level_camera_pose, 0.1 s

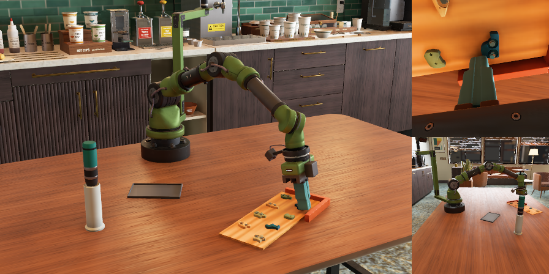R 252 576 1250, 17 98 -12, 59 0 81, 0. Camera 605, 0 30 95, 100 0 0
R563644562517598488559500581000

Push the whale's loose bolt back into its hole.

R562644563517598488559500581000
